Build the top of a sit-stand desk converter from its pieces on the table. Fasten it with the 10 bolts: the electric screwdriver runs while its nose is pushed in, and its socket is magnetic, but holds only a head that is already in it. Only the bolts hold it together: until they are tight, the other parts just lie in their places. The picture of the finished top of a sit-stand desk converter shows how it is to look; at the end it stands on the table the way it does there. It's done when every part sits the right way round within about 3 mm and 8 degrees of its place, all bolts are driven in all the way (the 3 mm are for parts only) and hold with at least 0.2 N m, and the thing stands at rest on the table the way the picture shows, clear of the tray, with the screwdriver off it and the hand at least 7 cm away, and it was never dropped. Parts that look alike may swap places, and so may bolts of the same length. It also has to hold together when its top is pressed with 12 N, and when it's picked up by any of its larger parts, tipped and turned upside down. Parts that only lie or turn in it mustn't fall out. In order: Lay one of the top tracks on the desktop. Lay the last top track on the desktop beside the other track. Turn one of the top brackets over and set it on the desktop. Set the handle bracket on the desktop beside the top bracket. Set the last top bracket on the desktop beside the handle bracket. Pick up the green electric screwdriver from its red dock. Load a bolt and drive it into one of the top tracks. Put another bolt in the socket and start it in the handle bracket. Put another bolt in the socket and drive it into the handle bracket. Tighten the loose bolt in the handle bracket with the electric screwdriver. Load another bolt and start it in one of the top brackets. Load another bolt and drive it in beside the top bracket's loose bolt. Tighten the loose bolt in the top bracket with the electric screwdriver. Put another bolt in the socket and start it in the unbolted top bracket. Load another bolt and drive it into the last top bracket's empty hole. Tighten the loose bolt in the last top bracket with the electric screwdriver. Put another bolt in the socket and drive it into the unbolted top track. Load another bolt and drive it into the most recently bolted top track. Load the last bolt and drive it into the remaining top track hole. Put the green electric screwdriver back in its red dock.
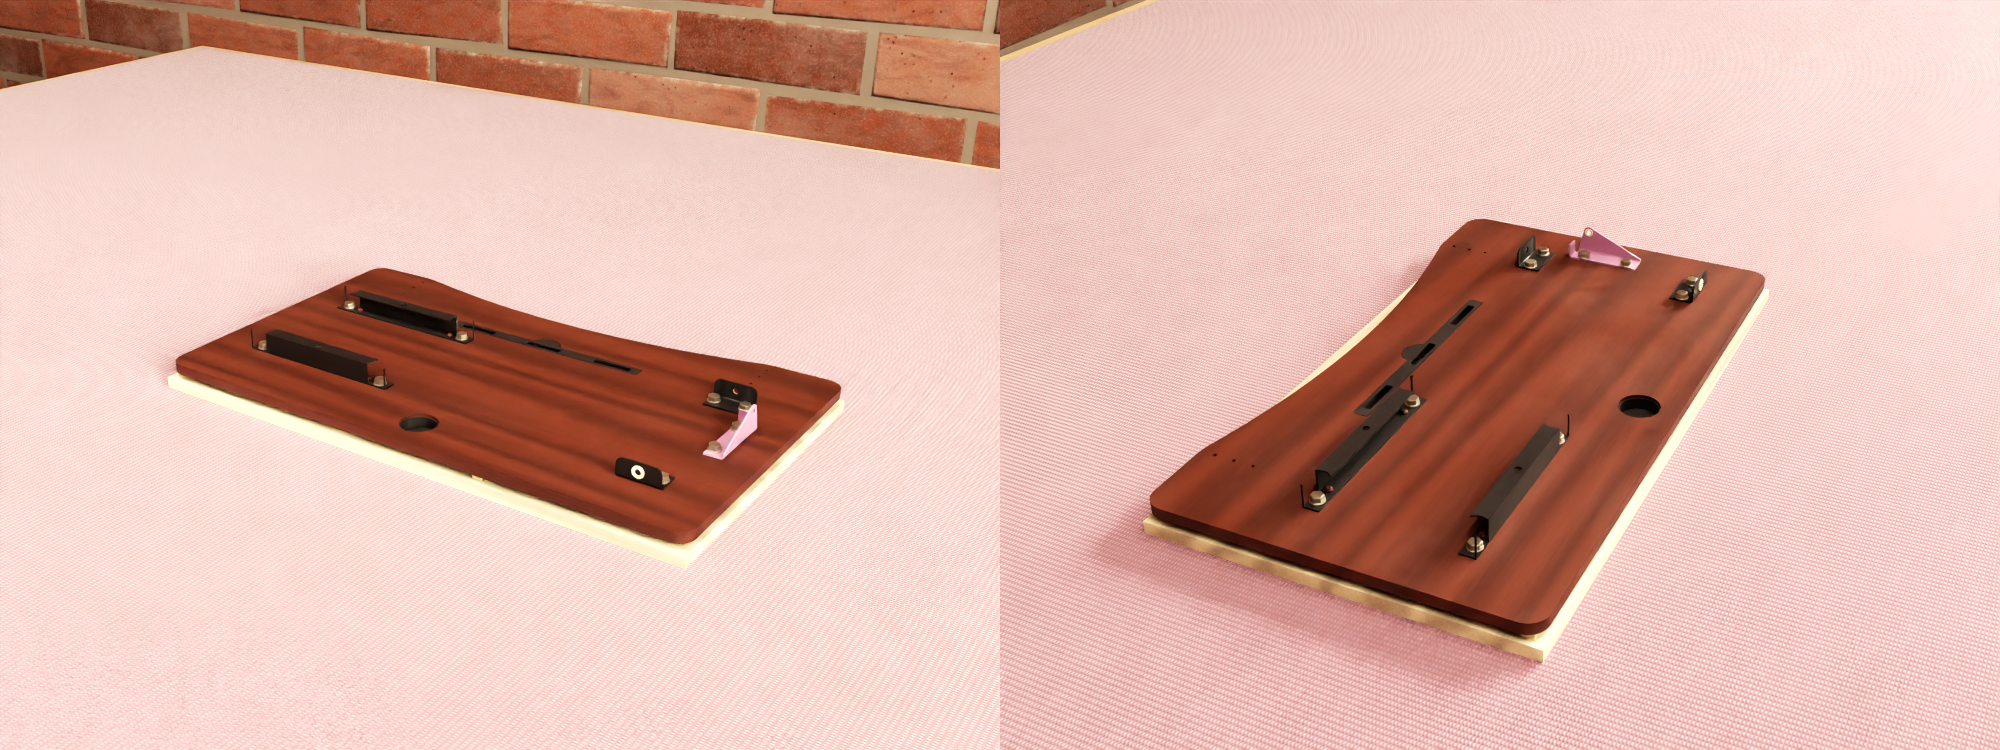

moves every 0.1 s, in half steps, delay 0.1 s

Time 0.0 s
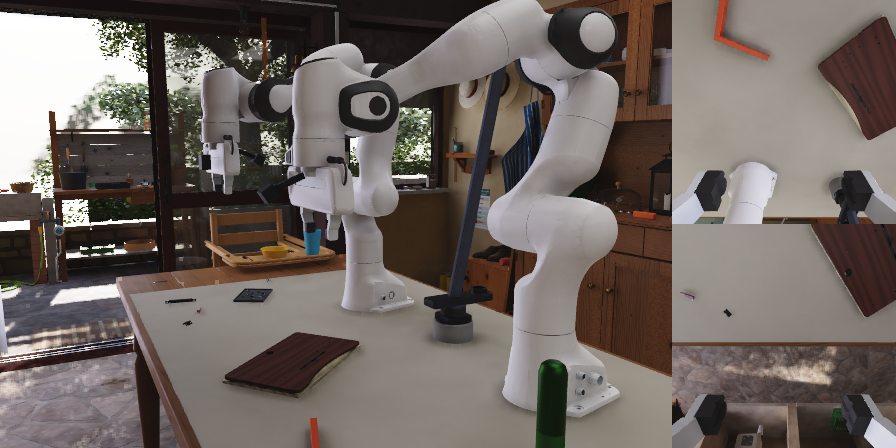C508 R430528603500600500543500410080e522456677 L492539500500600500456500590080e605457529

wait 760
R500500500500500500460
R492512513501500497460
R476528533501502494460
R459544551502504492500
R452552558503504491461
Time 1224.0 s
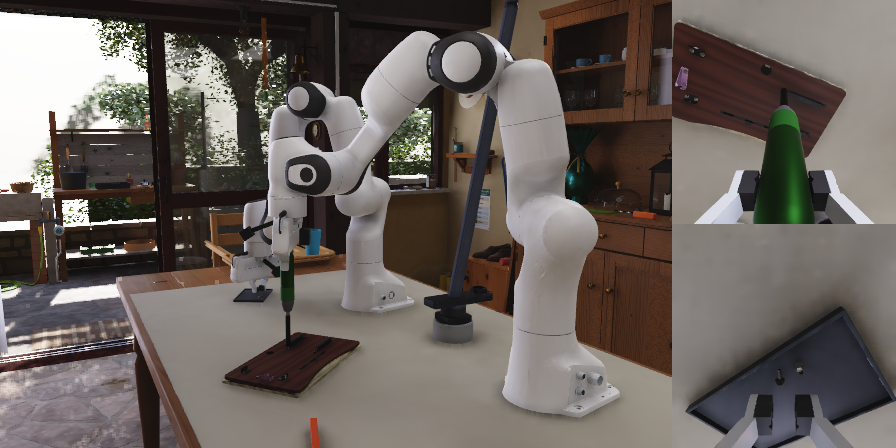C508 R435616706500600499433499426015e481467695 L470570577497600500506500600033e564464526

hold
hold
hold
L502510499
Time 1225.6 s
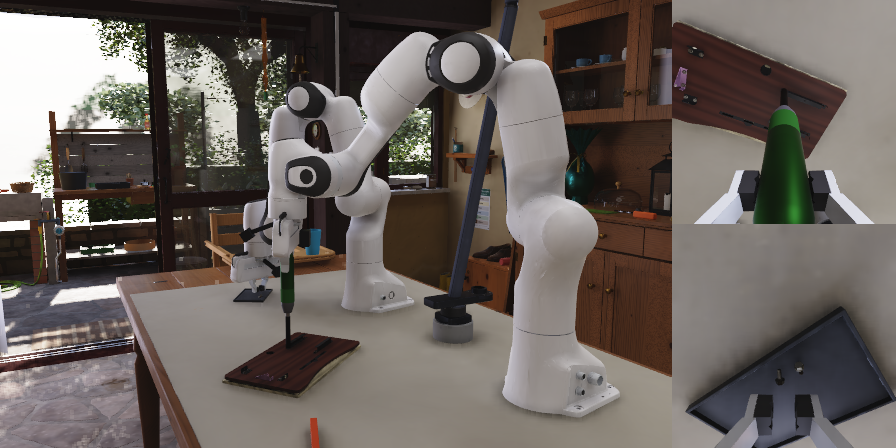C508 R435616706500600499433499426015e481467695 L470571577497600500506500600033e563464526

hold
L502510499
hold
hold
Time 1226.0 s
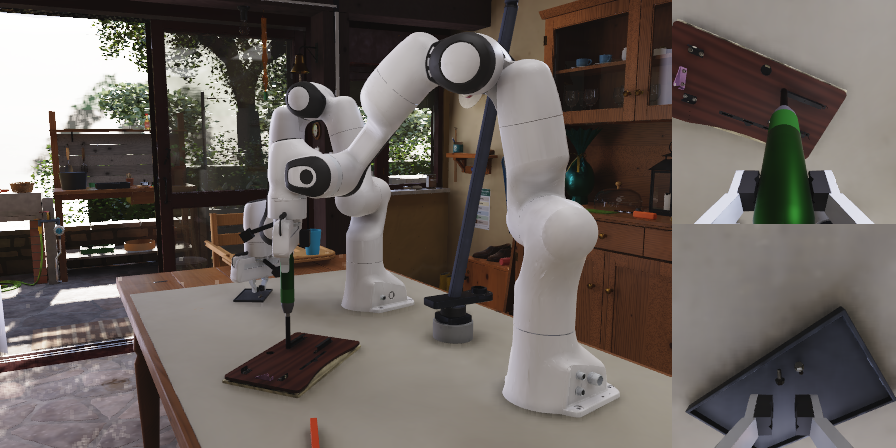C508 R435616706500600499433499426015e481467695 L470571577497600500506500600033e563464526

L502504499
L502500499
L502498499
L502498499
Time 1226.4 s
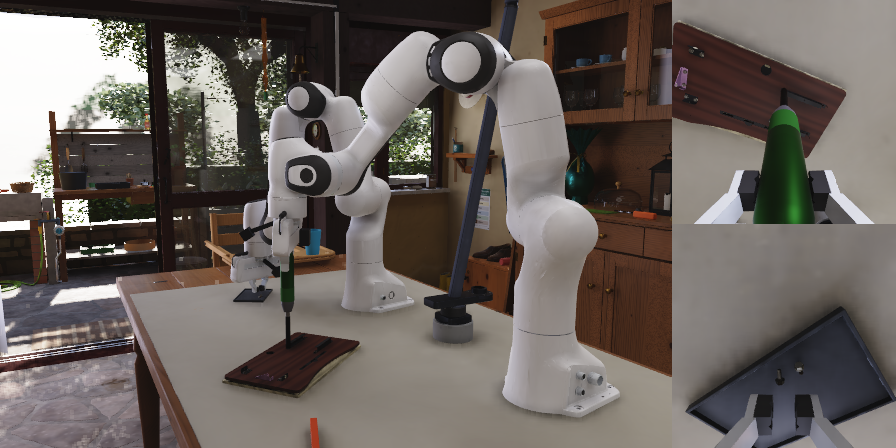C508 R435616706500600499433499426015e481467695 L470570577497600500506500600033e564464526

L500498500
hold
hold
hold
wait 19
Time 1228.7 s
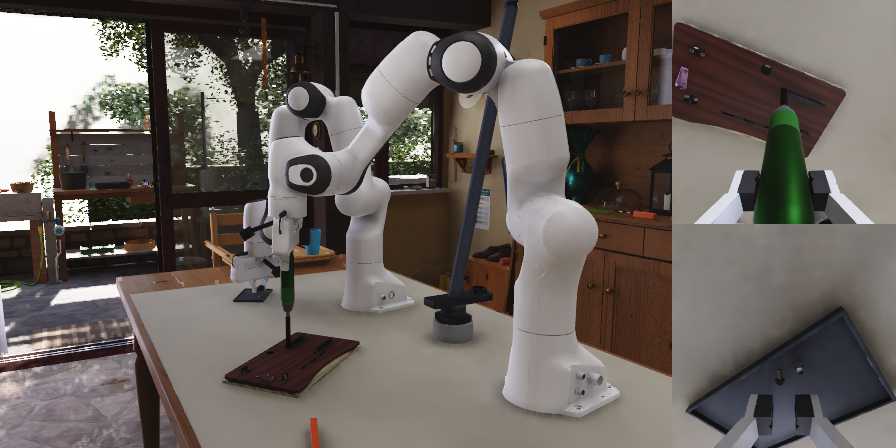C508 R435616706500600499433499426015e481467695 L470570577497600500506500600033e564464526

hold
hold
hold
hold
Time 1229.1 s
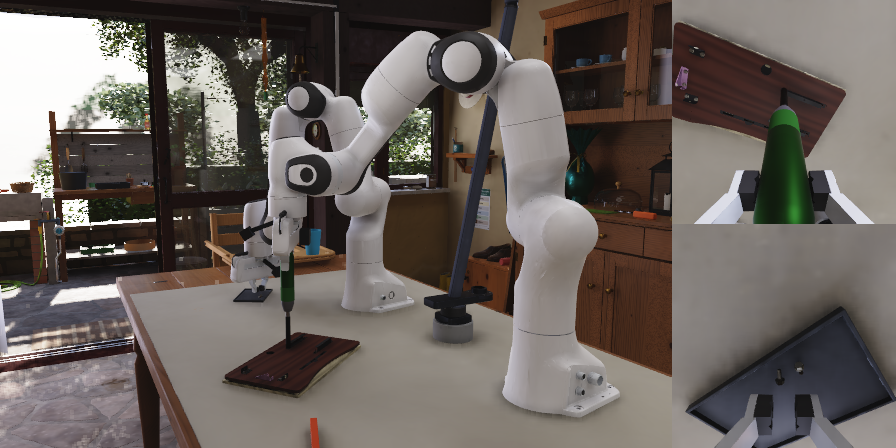C508 R435616706500600499433499426015e481467695 L470570577497600500506500600033e564464526

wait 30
R500502500500504500500
R501506502500512500500
R501508504500516500500
R501508504500518500500
R499508503503514501500
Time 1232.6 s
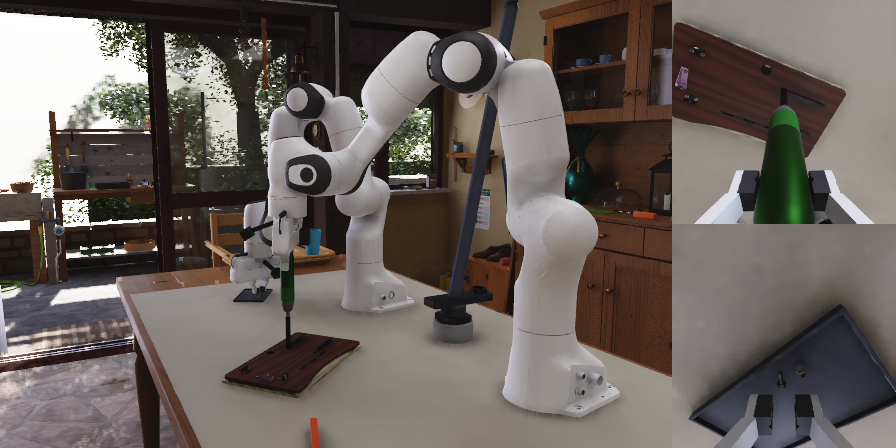C508 R435618706500600499428499431015e480468695 L470570577497600500506500600033e564464526

R500508500
R502506499500500500500
R500504500
R500504500
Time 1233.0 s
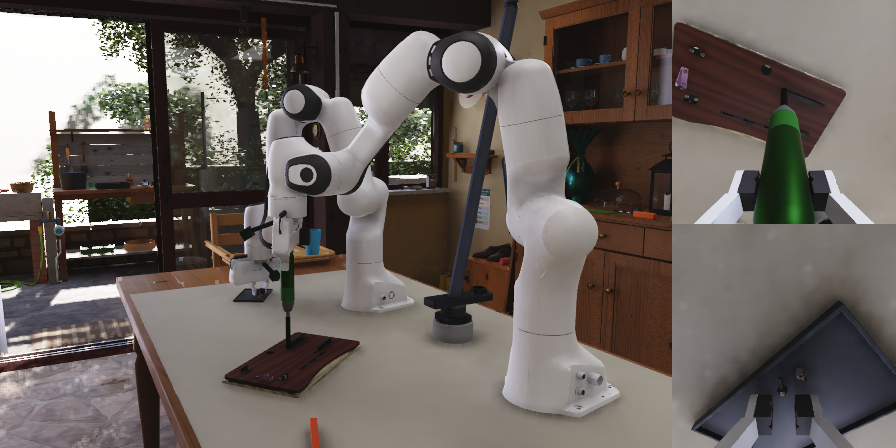C508 R435619707500600500424500436015e478469695 L470570577497600500506500600033e564464526

R500504500
R500504500
hold
hold
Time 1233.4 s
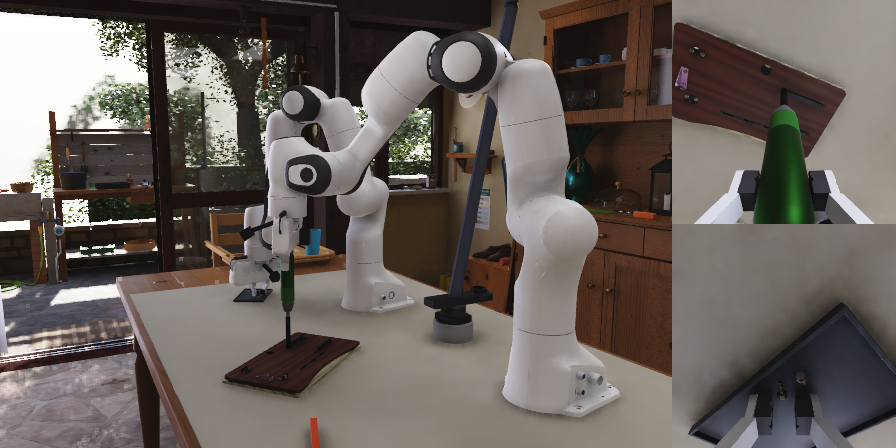C508 R435620707500600500424500435015e477470695 L470570577497600500506500600033e564464526

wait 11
R500500500500500500497
hold
hold
R500500500500500500497
R500500500500500500497
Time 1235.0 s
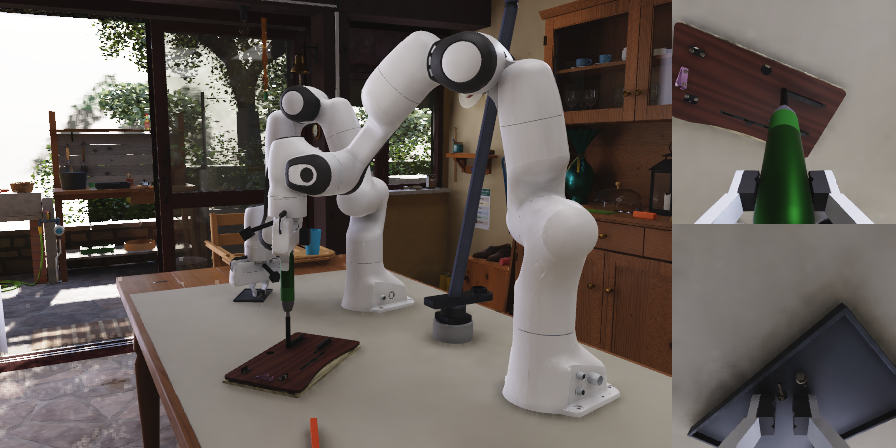C508 R435620707500600500424500435011e477470695 L470570577497600500506500600033e564464526

hold
R500500500500500500497
hold
hold
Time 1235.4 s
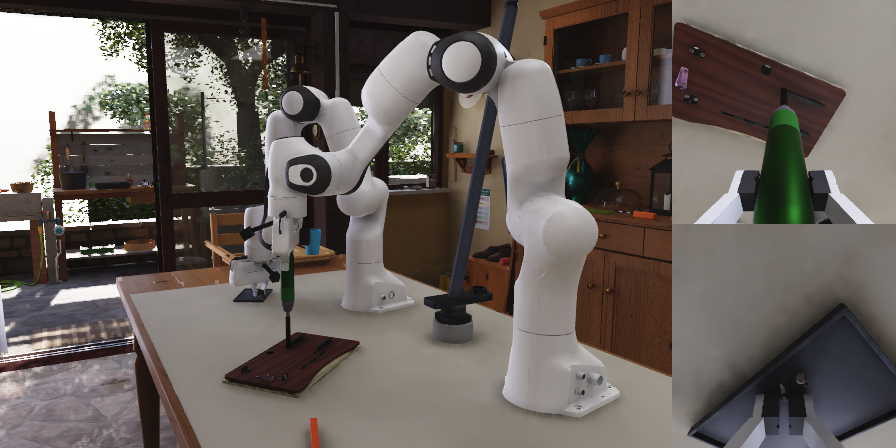C508 R435620707500600500424500435006e477470695 L470570577497600500506500600033e564464526

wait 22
R498492501500502500500
R494480502500506500500
R483478507500514500500
R471488514500522500500
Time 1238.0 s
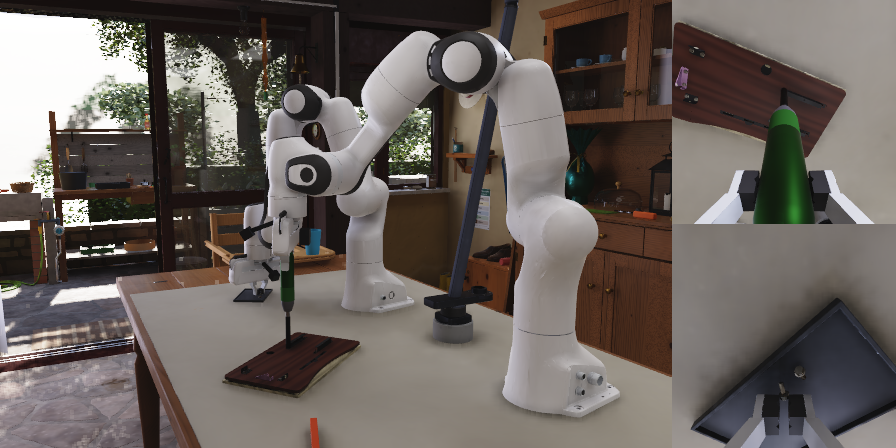C508 R435618707499600500422499437006e479468694 L470570577497600500506500600033e564464526

R464496519500526500500
R462498518500528500500
R471506514500522500500
R484516508500512500500
